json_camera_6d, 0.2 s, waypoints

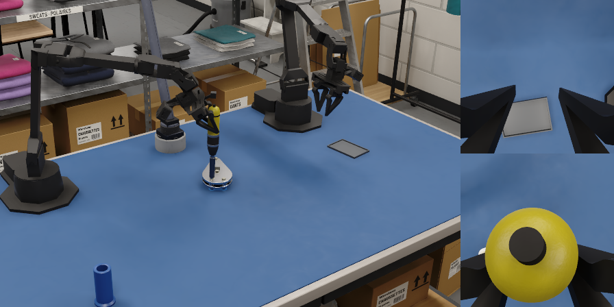R -45 -72 1960, 52 74 43, 9 45 -89, 33. L 295 -136 2202, -16 92 35, -48 -38 79, 40. Camera 1016, 1 -89 -45
{"right": {"position": [-0.045, -0.072, 1.960], "rotation": [0.850, -0.502, -0.162, 0.094, 0.446, -0.890], "gripper": 0.033}, "left": {"position": [0.295, -0.136, 2.202], "rotation": [-0.864, 0.042, -0.502, -0.479, -0.379, 0.792], "gripper": 0.040}}

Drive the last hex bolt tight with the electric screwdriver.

{"right": {"position": [-0.045, -0.067, 1.963], "rotation": [0.855, -0.493, -0.159, 0.093, 0.448, -0.889], "gripper": 0.029}, "left": {"position": [0.295, -0.136, 2.202], "rotation": [-0.863, 0.043, -0.503, -0.479, -0.380, 0.791], "gripper": 0.040}}
